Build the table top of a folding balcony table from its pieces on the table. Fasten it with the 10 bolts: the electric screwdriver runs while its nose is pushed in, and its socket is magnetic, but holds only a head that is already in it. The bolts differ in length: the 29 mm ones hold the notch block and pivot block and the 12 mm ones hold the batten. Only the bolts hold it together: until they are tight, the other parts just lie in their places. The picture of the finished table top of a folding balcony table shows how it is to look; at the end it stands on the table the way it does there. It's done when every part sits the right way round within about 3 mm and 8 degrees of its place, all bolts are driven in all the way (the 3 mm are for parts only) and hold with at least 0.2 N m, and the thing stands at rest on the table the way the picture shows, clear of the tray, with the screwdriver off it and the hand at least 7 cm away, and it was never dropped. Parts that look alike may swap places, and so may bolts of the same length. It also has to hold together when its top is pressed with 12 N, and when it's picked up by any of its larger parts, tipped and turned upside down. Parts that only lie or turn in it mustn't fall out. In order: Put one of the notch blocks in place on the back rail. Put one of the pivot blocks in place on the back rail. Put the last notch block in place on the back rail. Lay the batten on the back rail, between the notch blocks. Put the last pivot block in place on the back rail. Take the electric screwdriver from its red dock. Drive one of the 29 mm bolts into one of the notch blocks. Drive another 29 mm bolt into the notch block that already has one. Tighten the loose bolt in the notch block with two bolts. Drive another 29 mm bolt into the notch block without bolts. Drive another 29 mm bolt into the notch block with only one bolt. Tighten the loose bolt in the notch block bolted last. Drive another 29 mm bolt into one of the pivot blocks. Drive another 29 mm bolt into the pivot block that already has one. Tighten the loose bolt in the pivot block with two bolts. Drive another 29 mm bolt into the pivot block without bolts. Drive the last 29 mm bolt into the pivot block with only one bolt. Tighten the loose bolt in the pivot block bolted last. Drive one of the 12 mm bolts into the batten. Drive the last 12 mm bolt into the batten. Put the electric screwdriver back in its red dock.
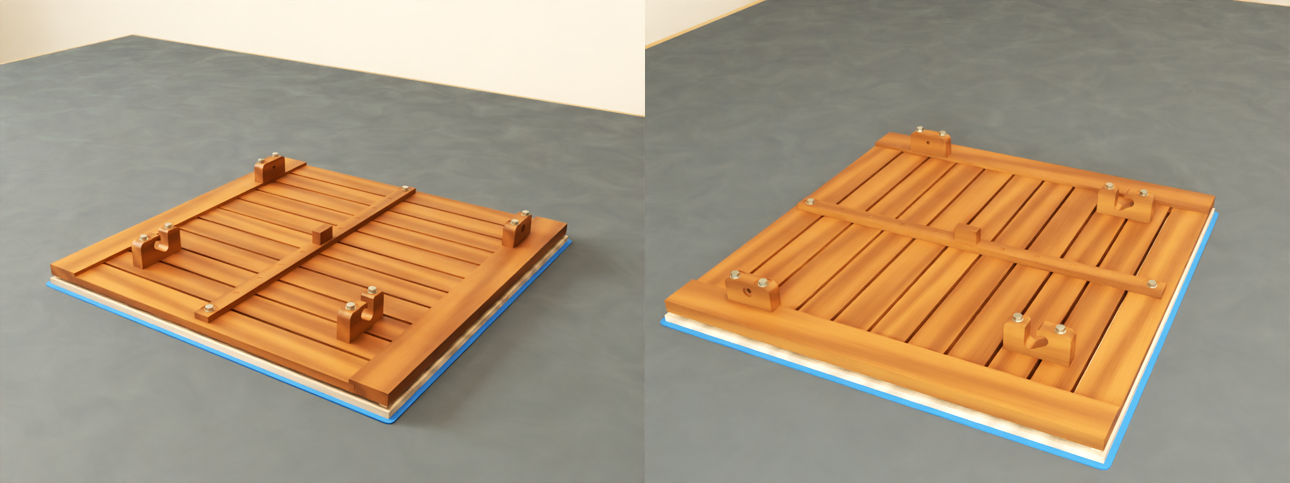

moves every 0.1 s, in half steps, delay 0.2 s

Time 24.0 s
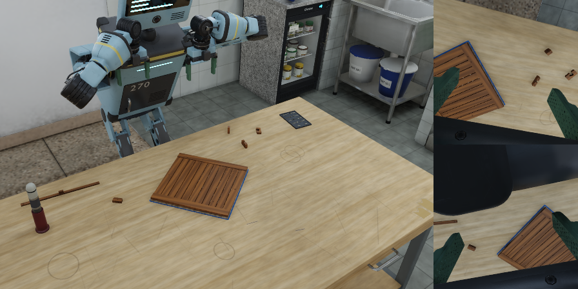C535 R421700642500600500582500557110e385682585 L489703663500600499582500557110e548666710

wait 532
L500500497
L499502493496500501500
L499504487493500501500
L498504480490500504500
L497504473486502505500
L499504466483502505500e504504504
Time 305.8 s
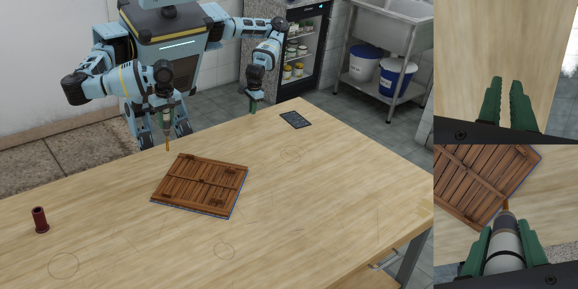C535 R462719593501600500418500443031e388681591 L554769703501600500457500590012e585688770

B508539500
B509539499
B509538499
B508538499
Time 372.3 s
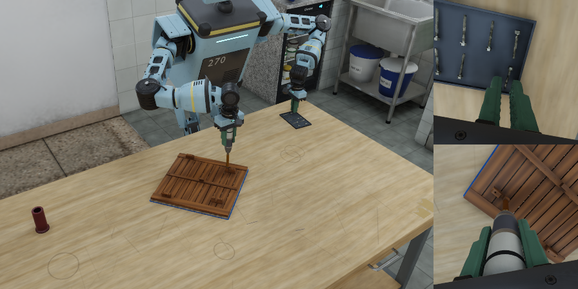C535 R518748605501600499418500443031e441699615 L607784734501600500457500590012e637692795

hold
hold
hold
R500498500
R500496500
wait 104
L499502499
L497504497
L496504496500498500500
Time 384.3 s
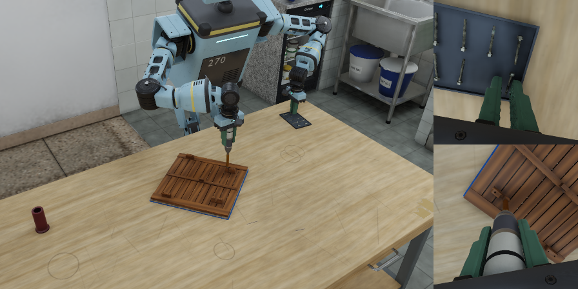C535 R518747605501600499418500443031e441699615 L606786732501600500457500590012e638694792

L499506501
L499506501
L499506501
L500500500
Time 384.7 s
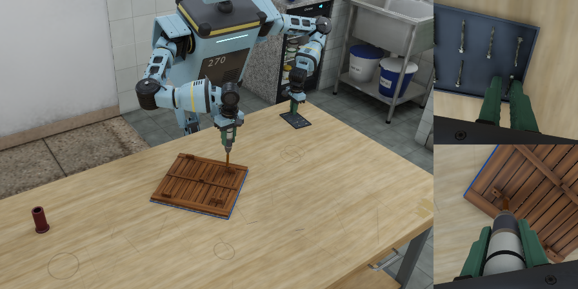C535 R518747605501600499418500443031e441699615 L606787733501600500457500590011e638694792

hold
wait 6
L500500500500500500488
R500496500
L499502501
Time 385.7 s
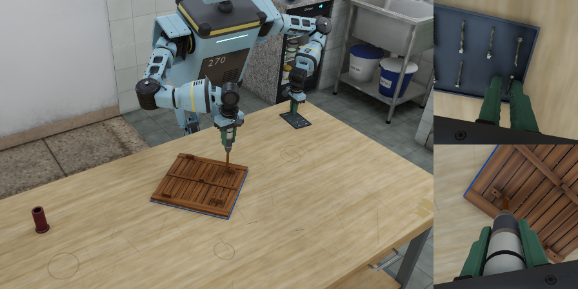C535 R518747605501600499418500443031e441699615 L606787733501600500457500590005e638694792

R500494500
R500492500
R500492500
R500494500
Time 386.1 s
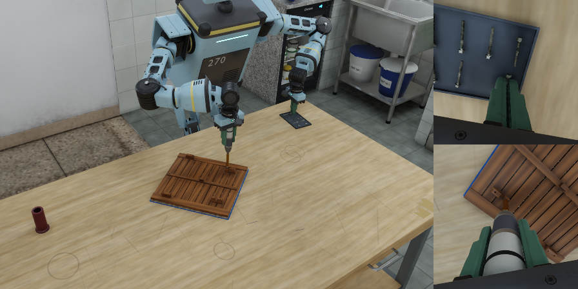C535 R518746605501600499418500443031e441699615 L606787733501600500457500590002e638694792

hold
hold
L501502501
hold
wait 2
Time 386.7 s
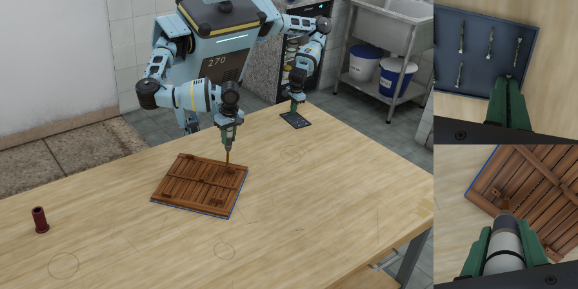C535 R518746605501600499418500443031e441698615 L606787733501600500457500590002e638694792

hold
hold
L501502501500500500500
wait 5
R501492501 L500498500
R501484501 L500488500
R503474503 L496472493498500504500
R504462504 L490460482494498508500
R508458509 L479456462489498515500
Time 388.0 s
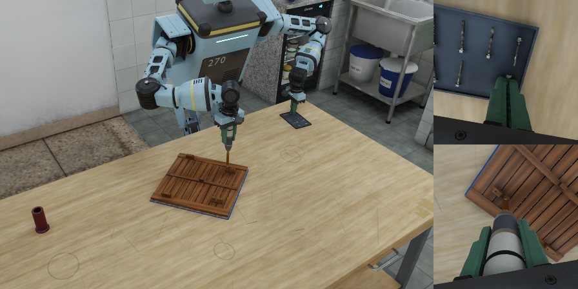C535 R518744605501600499418500443031e442697614 L606785732500600500457500590002e638693793

R515460516 L462462437482496524500
R520466522 L452468417478496533500
R523472525 L451474407475494535500
R527476530 L449478401472494538500
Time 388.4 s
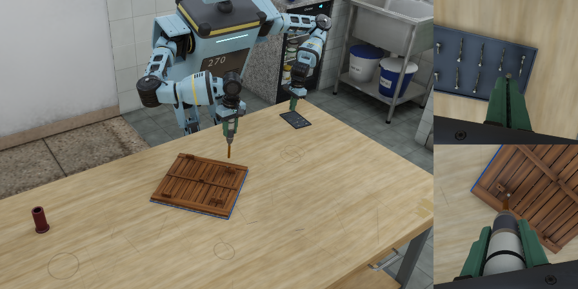C535 R521736608501600499418500443031e445695613 L600776722486599490454503589002e639692791

R527476533e526476493 L445480402474494540500e510518454
R527476533e524468494 L445478402474494540500
R527474533 L447472402474496540500
R528476531e529470496 L447472402474496540500
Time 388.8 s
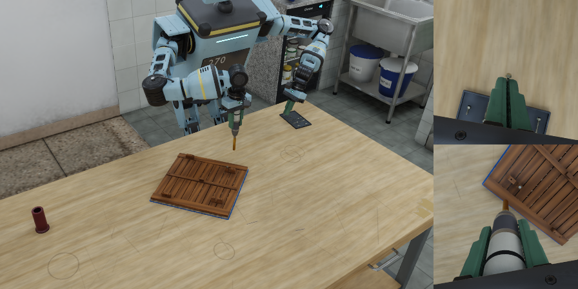C535 R526731614500600499418500443031e451690612 L589771701460587471449506586002e640696781

R528478531 L447476405475494538500
R528472528e531474496 L449474404475494538500
R527474530 L450476408477496540500
R527474530e530468500 L450476411475498541500
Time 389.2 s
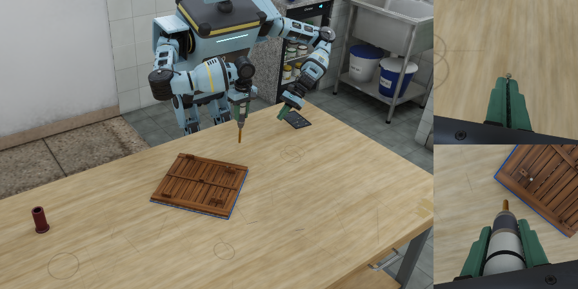C535 R532726621500600499418500443031e457685612 L577765680439565455445506583002e640705770

R528472531e530460503 L453476408475496541500
R530472530 L453478411477496540500
R530476530 L452478414478498538500
R530480530 L452480419480498534500
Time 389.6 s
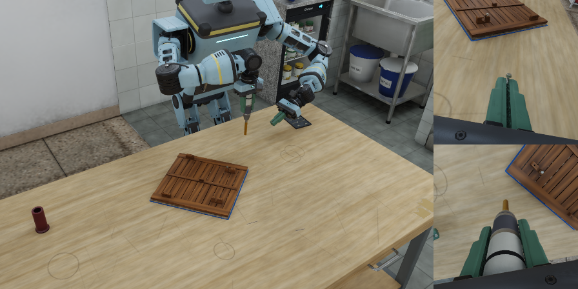C535 R538720628500600499418500443031e464679612 L567760660425536445442503581002e631722759

R527486530 L450484426484498527500
R527494530 L450490438490498519500
R527502524 L453496453495498510500
R523506517 L464502468497500503500
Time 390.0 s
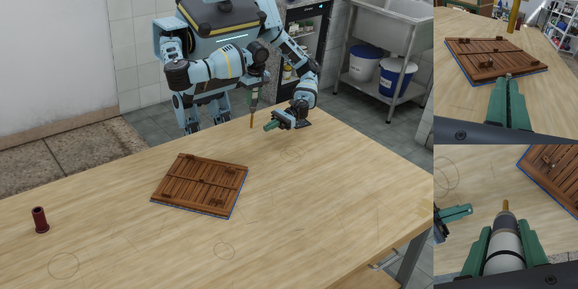C535 R544717634500600499418500443031e472677613 L556756643420510441441500581002e618737747

R516506512 L476504482
R509504508 L485502489500500500500
R504502504
hold
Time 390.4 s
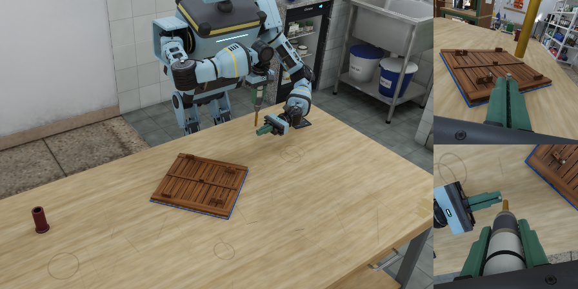C535 R549718638500600499418500443031e476678614 L550756636420506441441500580002e613739742

hold
hold
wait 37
R501502499
R503506497
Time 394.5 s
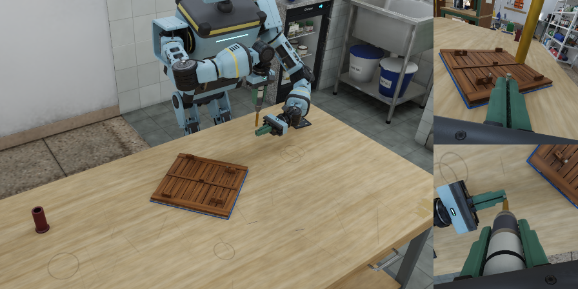C535 R549718638500600499418500443031e477678614 L549756636420506441440500580002e613739742

R503508497
R504508496
R504508496
R503508495
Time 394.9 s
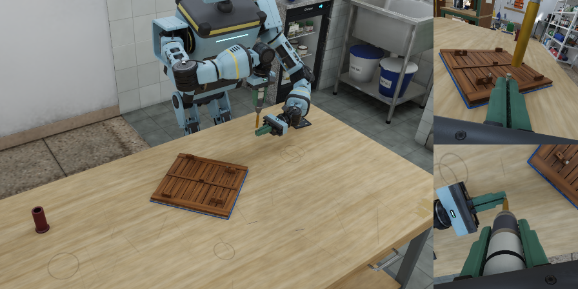C535 R550720637500600499418500443031e477679614 L549756636420506441440500580002e613739742

R503506495 L499498501
R503506495
R503504497 L500500500
hold
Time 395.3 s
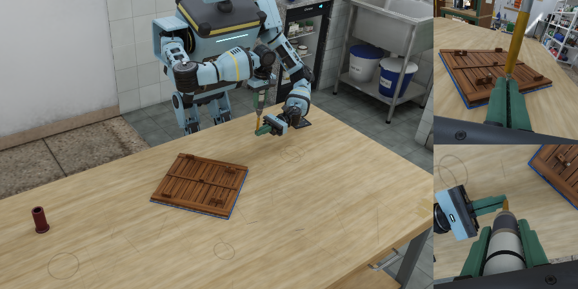C535 R550722636500600499418500443031e477680614 L549755636420506441440500580002e613739742

R500500503
R501500504
R498500504
R496500504
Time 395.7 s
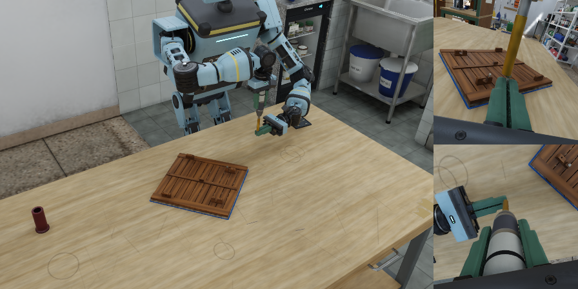C535 R551723637500600499418500443031e477680614 L549756636420506441440500580002e613739742

R494500503
R496500501
R496500498
R499500496
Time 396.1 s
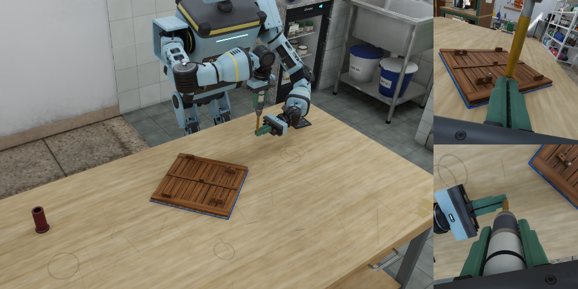C535 R550723637501600499418500443031e477680614 L549756636420507441440500580002e613739742

R502502496
R503502497
R506502500
R504502502
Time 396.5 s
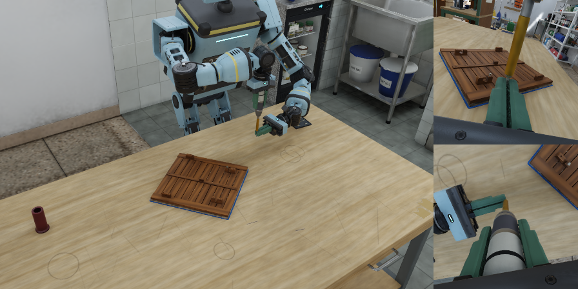C535 R550723636500600500418500443031e477680614 L549756636420507440440500580002e613739742

R504502504
R501502504
R498502504
R497502503
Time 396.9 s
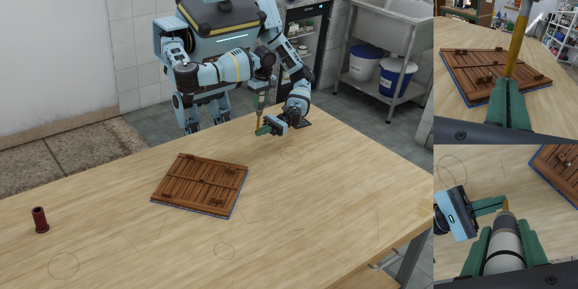C535 R550723637500600499418499443031e478680614 L549756636420507441440500580002e614739742

R496502501
hold
R497504500
R497504497
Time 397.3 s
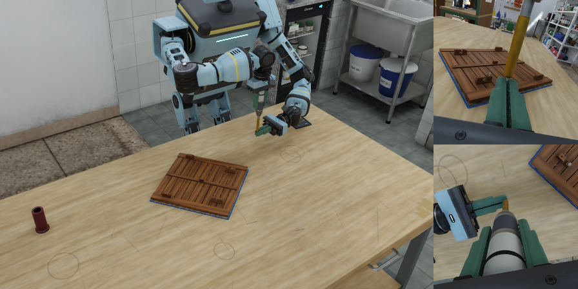C535 R550723637501600499418500443031e477680614 L549756636420507441441500580002e614739742

R499504499
R501506501
R501508501
R501508501
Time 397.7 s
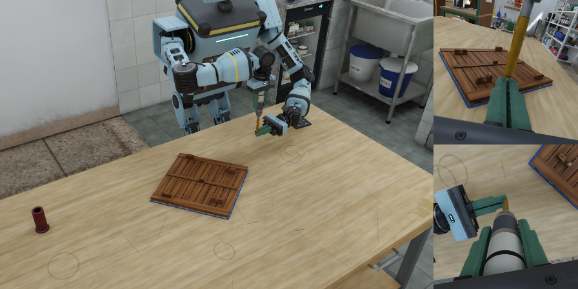C535 R550723637500600499418500443031e477680614 L549756636420507441440500580002e614739742

R500510500
R499512501
R499510501
R500510500
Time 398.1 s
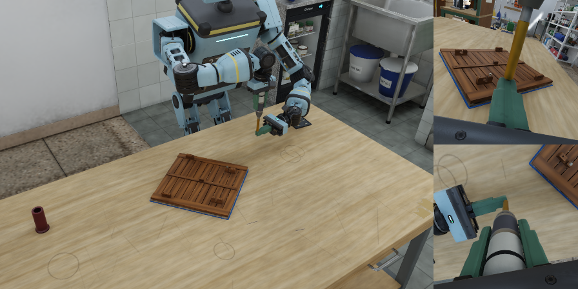C535 R550724637501600499418500443031e477681614 L549756636420507441440500580000e614739742

hold
hold
R500500500
R500498500
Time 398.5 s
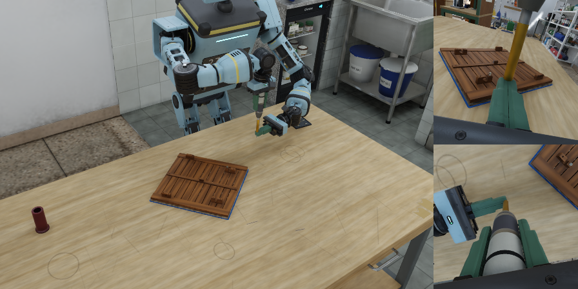C535 R550725637500600499418500443031e477681614 L549756636420507441440500580000e614739742

hold
hold
R500502500
hold
hold
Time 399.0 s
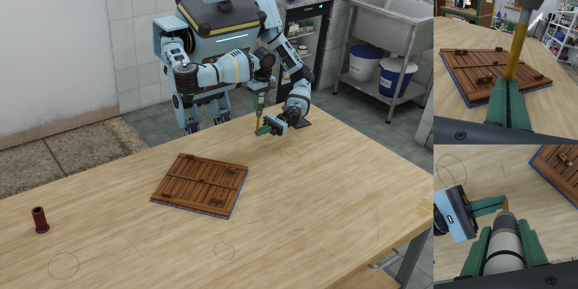C535 R550724637500600499418500443031e477681614 L549756636420507441440500580002e614739742

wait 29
L500498500500500500514
L500498500500500500510
hold
hold
hold
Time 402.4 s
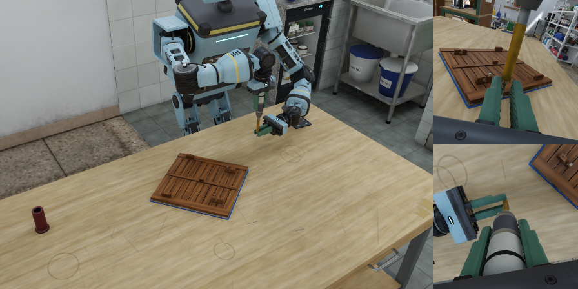C535 R550724637501600499418500443031e477681614 L549756636420507441440500580012e614739742

L505498503
L512498508
L527498521
L543500536
R499496499 L554502548502500496500
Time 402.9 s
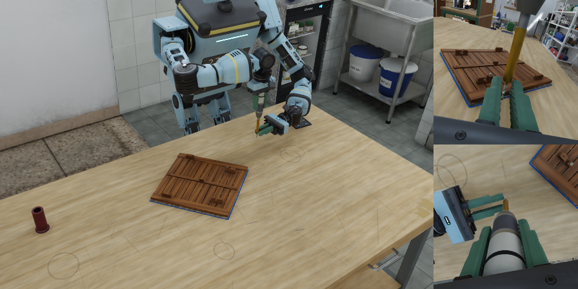C535 R550725637500600499418500443031e477681614 L553755639420507441440500580012e615739745

R496494496 L556502557506500489500e549466555
R483498481 L553508571514500480500
R467504463 L546514582520502469500
R452510444 L540520590523502460500
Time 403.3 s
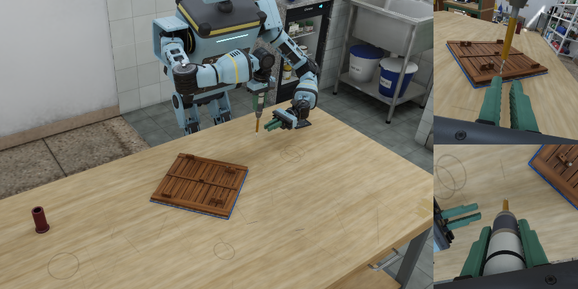C535 R549725635500600499418500443031e475682614 L564756651421517441440501580012e625731757

R443516430e427504490 L539526594526502458500
R435518421 L542528594528502456500
R432514418 L546528596529502455500
R436520423 L545528602531504456500
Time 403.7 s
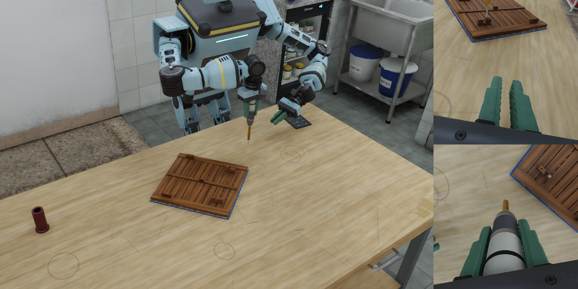C535 R537728621501600499418500443031e460683612 L573761671431551448442504581012e638710768

R447524429 L545526604531504456500
R463532447 L545526602531504456500
R479536468 L547524600529504455500
R489532485 L547520600529506455500
